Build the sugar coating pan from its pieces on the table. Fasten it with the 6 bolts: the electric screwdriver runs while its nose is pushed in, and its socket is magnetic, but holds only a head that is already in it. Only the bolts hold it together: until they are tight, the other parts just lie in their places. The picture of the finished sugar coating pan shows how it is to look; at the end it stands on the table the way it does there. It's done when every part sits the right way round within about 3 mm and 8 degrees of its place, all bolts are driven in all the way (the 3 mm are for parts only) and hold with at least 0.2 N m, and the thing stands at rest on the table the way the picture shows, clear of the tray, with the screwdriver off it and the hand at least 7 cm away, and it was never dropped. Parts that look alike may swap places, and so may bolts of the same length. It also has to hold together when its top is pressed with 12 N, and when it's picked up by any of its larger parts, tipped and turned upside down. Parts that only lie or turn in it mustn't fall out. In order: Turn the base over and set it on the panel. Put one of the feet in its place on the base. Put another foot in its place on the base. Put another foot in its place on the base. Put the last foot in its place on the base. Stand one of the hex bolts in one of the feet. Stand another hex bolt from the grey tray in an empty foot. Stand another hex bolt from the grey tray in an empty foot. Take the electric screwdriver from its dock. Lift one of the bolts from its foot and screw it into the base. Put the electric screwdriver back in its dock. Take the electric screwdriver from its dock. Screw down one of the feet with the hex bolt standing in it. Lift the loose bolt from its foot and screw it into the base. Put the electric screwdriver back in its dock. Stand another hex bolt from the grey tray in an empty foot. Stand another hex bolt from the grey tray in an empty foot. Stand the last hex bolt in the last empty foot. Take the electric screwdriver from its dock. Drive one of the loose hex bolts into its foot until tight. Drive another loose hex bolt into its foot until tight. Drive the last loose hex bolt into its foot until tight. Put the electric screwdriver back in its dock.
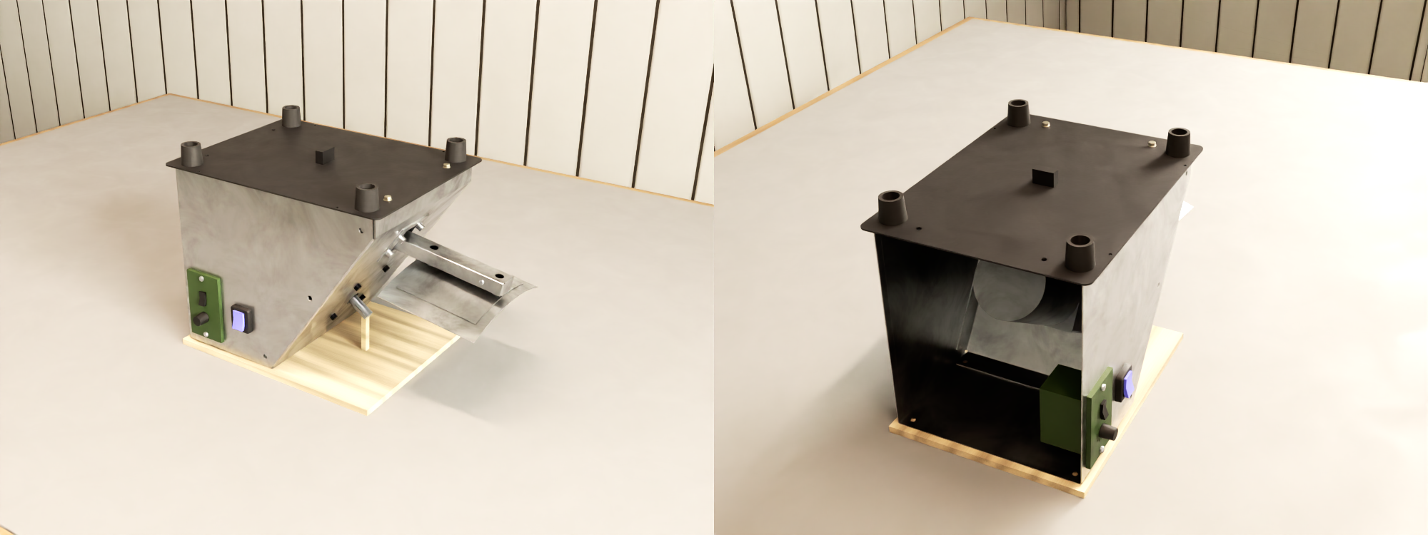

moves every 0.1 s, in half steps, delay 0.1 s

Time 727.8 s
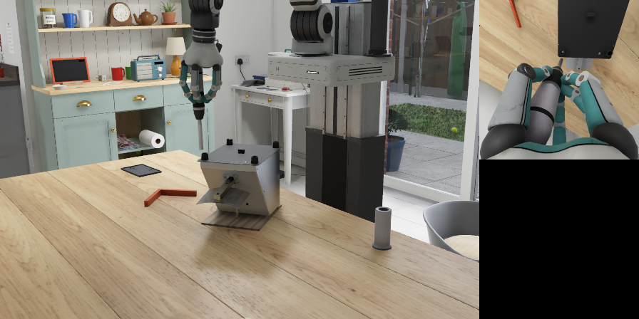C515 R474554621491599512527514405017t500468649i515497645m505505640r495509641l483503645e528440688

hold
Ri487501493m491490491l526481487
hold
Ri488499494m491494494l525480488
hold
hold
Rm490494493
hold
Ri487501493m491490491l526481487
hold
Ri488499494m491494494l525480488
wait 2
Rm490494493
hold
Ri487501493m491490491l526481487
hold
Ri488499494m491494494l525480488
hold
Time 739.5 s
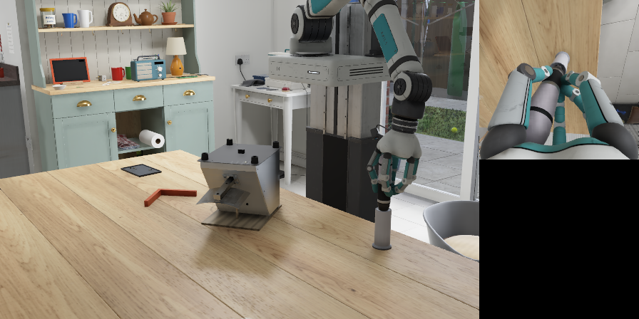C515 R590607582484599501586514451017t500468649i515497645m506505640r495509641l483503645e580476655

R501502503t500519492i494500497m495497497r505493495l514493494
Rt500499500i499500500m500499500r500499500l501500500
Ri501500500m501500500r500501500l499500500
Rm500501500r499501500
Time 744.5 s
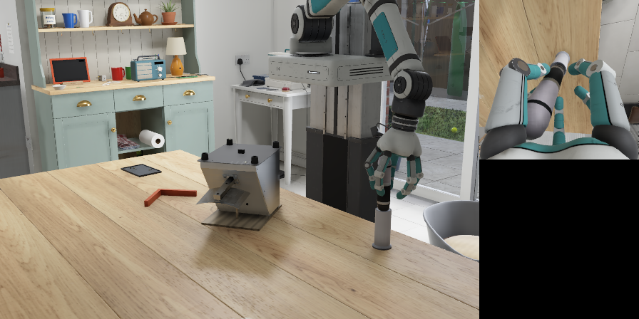C515 R590605583484599501586514451061t500461647i537488647m523531647r477531646l463488647e580474656

R493406503m501502500
R492404502
R492406502
R493406503501502498500
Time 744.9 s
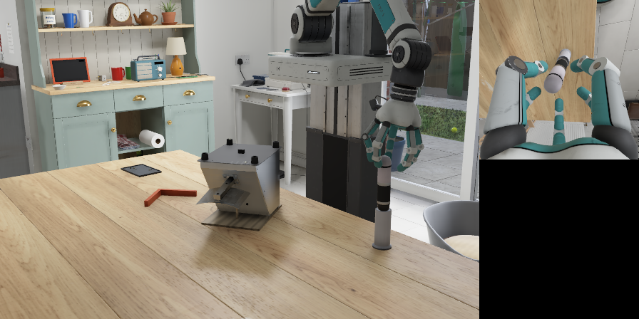C515 R588586583484599500586514451069t500457647i541486647m525535647r475535646l459486647e578462662

R493426503498516492500
R492456504497534483500
R492478504497538479500
R492486504498532482500
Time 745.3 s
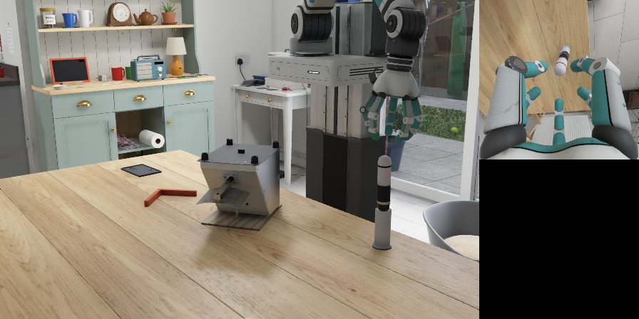C515 R587571583490600500580508441070t500457647i541486647m525535647r475535646l459486647e574454667

R495490504499520487500
R498494503501510496500
hold
hold
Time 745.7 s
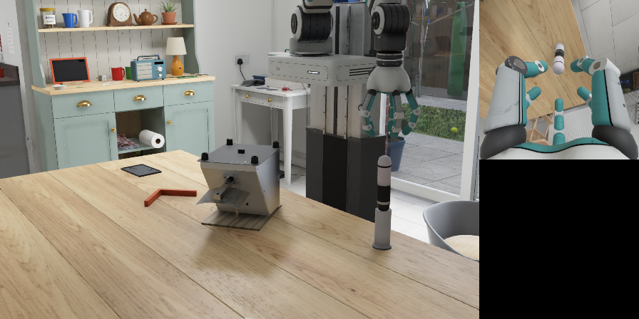C515 R586569583500600501569501428070t500457647i541486647m525535647r475535646l459486647e571452668

hold
hold
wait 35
R501512503
R501536503499500497500
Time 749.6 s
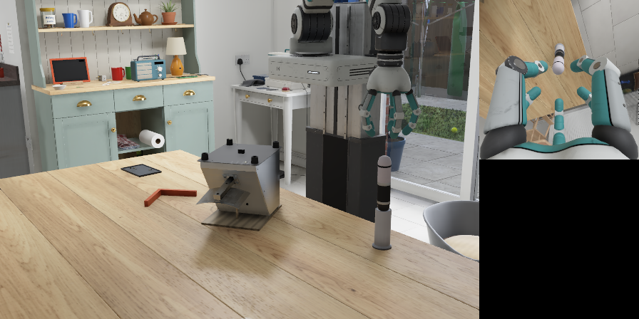C515 R586570583499600501569501428070t500457647i541486647m525535647r475535646l459486647e571452668

R499558502
R498572499499498497500
R500574500
R499568504498500499500t500501500i499501500
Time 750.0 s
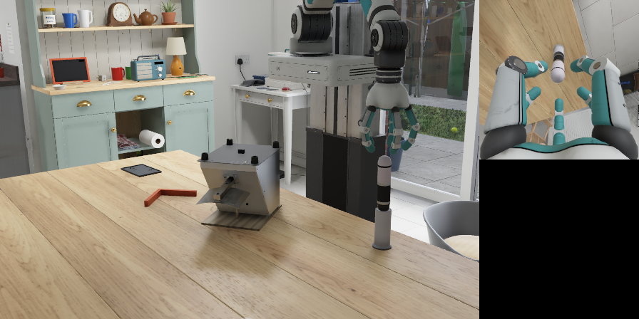C515 R586583583501600501570500429070t500457647i541486647m525535647r475535646l459486647e572460662

R500560507t500504500i496502500m498497500r502497500l504501500
R500552507t500506500i495502500m497496500l505502500
R499548504i494502500m497496500r503496500
R499546504t500504500i495501500m497496500r503497500l505502500
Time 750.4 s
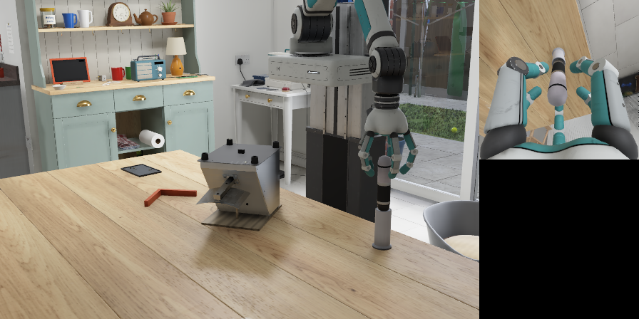C515 R586595583502600501570499428065t500461647i538488647m524533647r476533646l461487647e572465659

R499544502m498497500r503497500
R499538502t500504499i495501498m498497499r502497499l504501499
R499530502t500509497i488504495m493490496r506491496l511504496
R499518502t500501500i500501500m500499500r500499500l501500500
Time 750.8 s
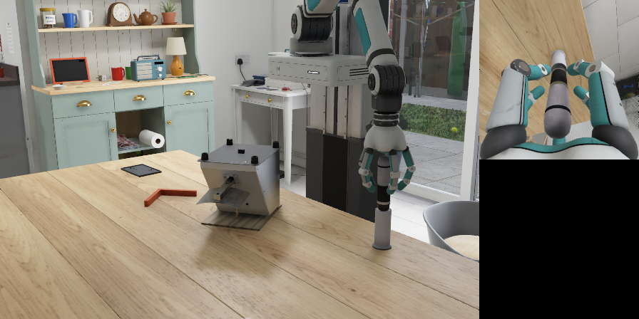C515 R586606583502600501570499429054t500466646i532489646m520529646r479529646l467489646e573472655

R501512503t500498501i503499501
R501508503
R501506503i503499501
Rt500499500
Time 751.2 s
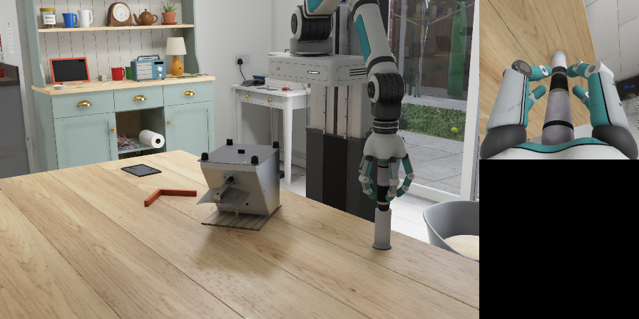C515 R586608583502600500570499429052t500466647i532490646m520527646r480528646l468489646e573473655

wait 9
Rt500502500i498501500m499499500r501499500l502501500
Rt500505500i496501500m497497500r502497500l504502500
Ri495501500
Rt500505500i495501500m497496500r502497500l504501500
Rt500505500i495502500m498496500r502497500l504501500
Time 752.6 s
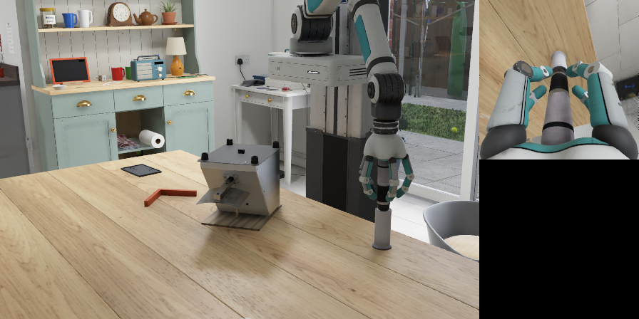C515 R586609583502600500570499429047t500470647i529490647m518526646r481526646l471491646e573474655

Rt500505500i495502500m498496500r502497500l504501500
Rt500505500i495502500m497496500r502497500l504501500
Rt500505500i495502500m497496500r502497500l504501500
Rt500505500i495502500m497496500r502497500l504501500
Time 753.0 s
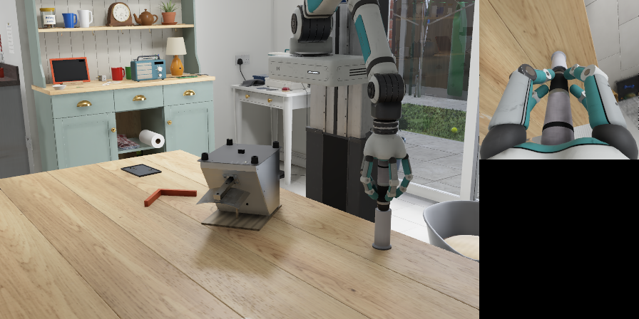C515 R586609583502600500570499429037t500476647i524492647m516521646r483523646l475492646e573474655

Rt500505500i495502500m497496500r502497500l504502500
Rt500500499i497501500m497496500r502497501l504502500
Rt500499499i500500499m499500500r502497500l505502500
Rm500500499r503496500l501500500
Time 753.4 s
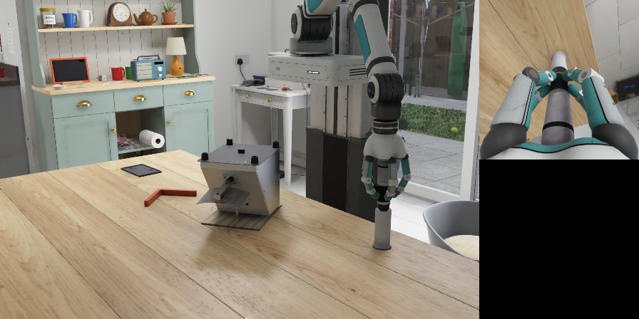C515 R586609583502600500570499429030t500478647i521493647m513518647r485520646l478493647e573474655

Ri500500499r503496500l500500499
Rr502498500
Rt500506498i491503496m494492496r505493496l510503496
Rt500513494i481506490m488483490r511485489l521507490
Rt500520489i472509482m483477483r516478482l529510482
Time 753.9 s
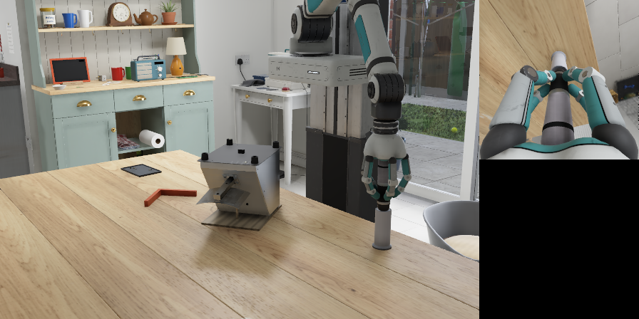C515 R586609583502600500570499429026t500479646i520493646m513517646r488517646l480493646e573474655

Rr516478482
Rm484478483
Rt500517490
Rr516479483
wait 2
Ri474509483
hold
R501492503
R499472504
R498442503l527509481
R498412503r515479484
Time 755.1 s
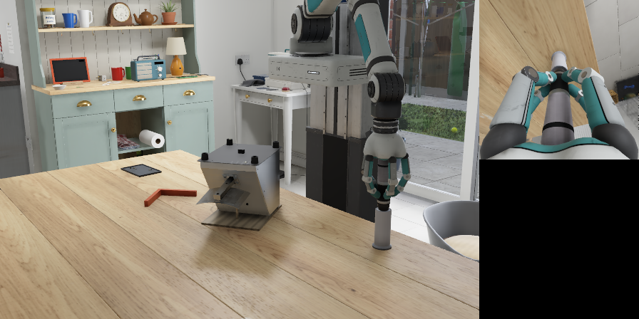C515 R586607583502600500570499429025t500479646i520493646m512517646r488517646l481494646e573472655

R497402505
R497402505
R498414503
R499434502m484477483
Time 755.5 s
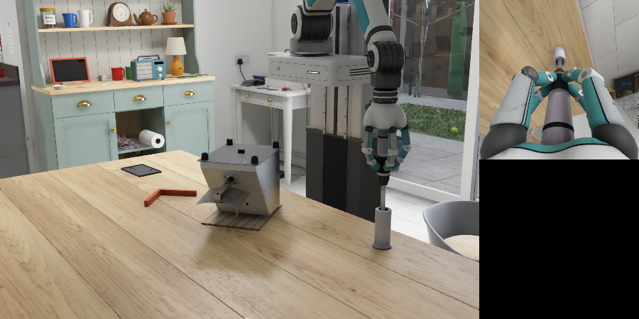C515 R585588584502600500570499428025t500479646i520493646m512517646r488517646l481494646e571460662

R500458500i474510483
R501476498
R501486498
hold
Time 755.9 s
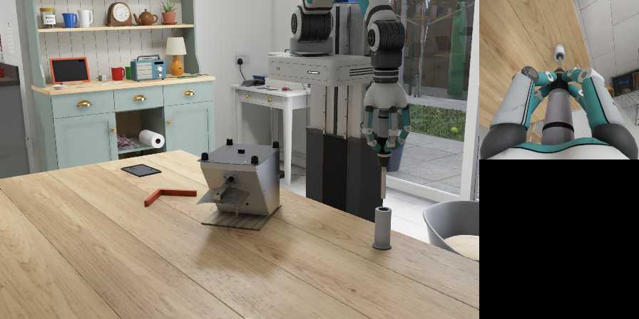C515 R585578583502600500570499428025t500479646i520493646m512517646r488517646l481494646e571455665

hold
R501496503
hold
hold
Rr515480484l528510481
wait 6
Rr515480485
hold
hold
hold
hold
hold
Ri474511483l528510480
hold
hold
hold
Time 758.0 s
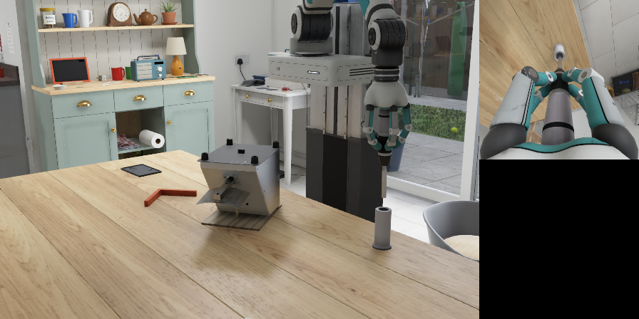C515 R586578583502600500570499428025t500479645i520494646m512517646r488517646l481494646e571455665

hold
hold
hold
hold
hold
Rm483477482r514480485
hold
hold
Rm484477482
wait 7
Rl529510479
Rr515481486
hold
hold
Rm484476482
hold
hold
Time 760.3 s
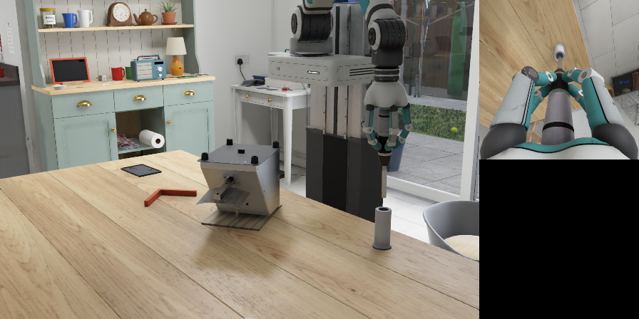C515 R586578583502600500570499428025t500480645i520494646m512517646r488517646l481494646e571455665

Rl529511479
R493488507
R478472511500502500500
R456460518500504500500
R433458527500506500500
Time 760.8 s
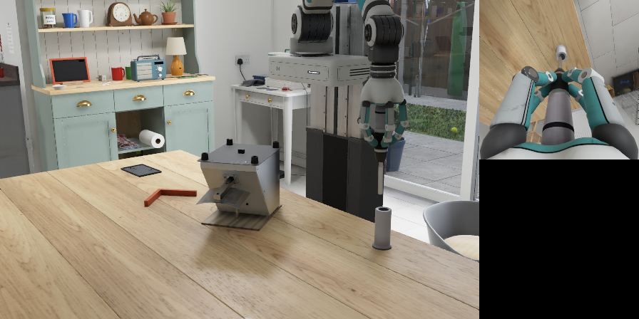C515 R582575584502600500569499428025t500480645i520494646m512517646r488517646l481494646e569454667

R419462534500508500500
R413464535500508500500l529510479
R411466534501510503500
R411464534501512503500
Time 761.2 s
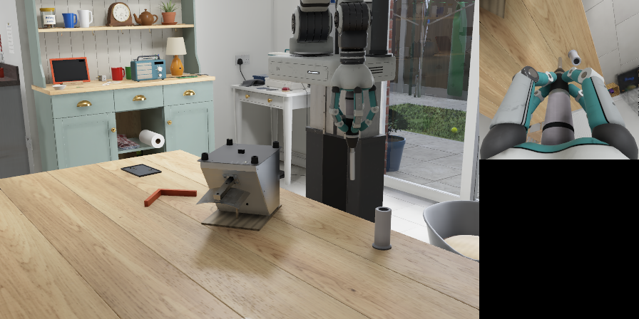C515 R565567591502600500565499424025t500480645i520494646m512517646r488517646l481494646e562445673

R411462534501512503500t500516491
R413462532500514500500
R413464532500514500500
R410466536501514503500
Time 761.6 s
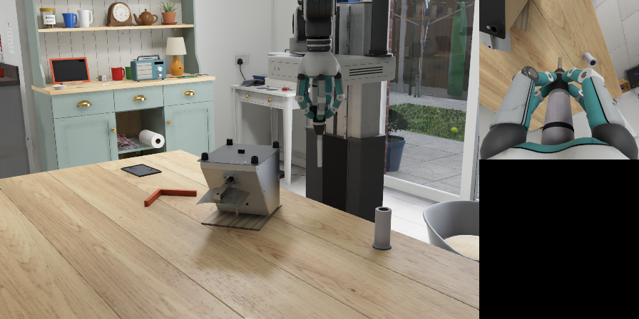C515 R545560597502600500557499418025t500480645i520494646m512517646r488517646l481494646e554439680

R411468538501514503500
R412468537501514503500
R409468537501514503500
R408472539499514502500r514481487
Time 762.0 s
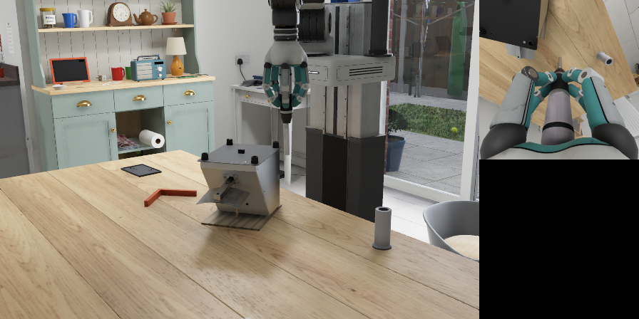C515 R523553606500600500547500412025t500480645i520494646m512517646r488517646l481494646e546435689

R408476539499514502500
R411482538501514503500
R412486537501514503500i475511482l529511478
R409490537499512502500
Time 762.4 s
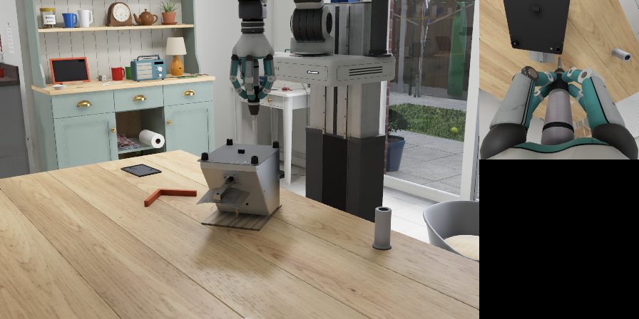C515 R503550613499600499537500407025t500480645i520494646m512517646r488517646l481494646e540433693

R406492538499510502500
R405494540499510502500
R408496539499510502500
R410498536501508503500
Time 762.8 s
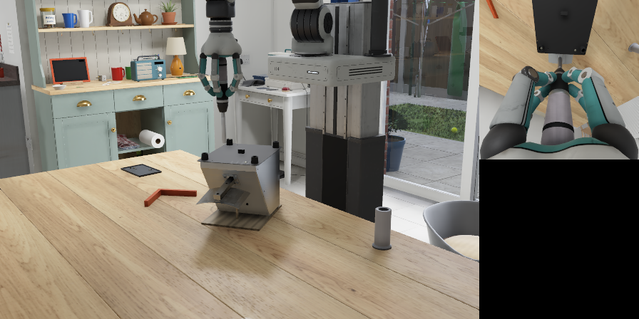C515 R485549620499600499531499405025t500480645i520494646m512517646r488517646l481494646e534434695

R428506528502506501500
R460522516m483476481
R486526507499502502500
R498516503
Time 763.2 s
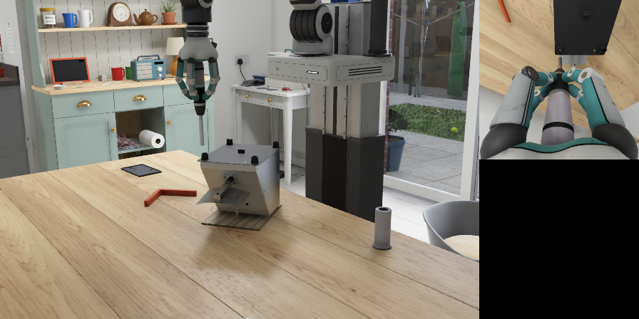C515 R472553625499600499527500404025t500480645i520494646m512517646r488517646l481494646e527437694

R502504504
R501500503
Rr514482487
hold
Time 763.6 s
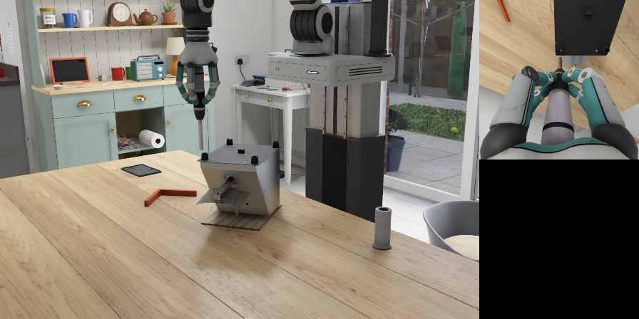C515 R472555625498600499527500404025t500480645i520494646m512517646r488517646l481494646e527438694

Ri475512483
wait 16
Rl530511477
hold
hold
hold
hold
hold
hold
hold
hold
hold
hold
hold
hold
hold
hold
Rt500515492
hold
hold
hold
Rr514483487
Rl530512477
hold
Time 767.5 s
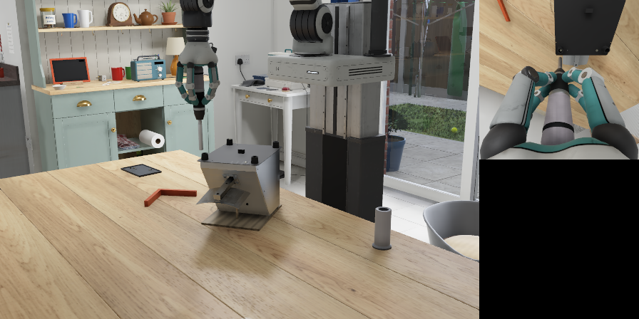C515 R472555625498600499527500404025t500480645i520494646m512517646r488517646l481494646e527438694

hold
Rl530511477
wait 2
R505498511
R510502524
R511504530
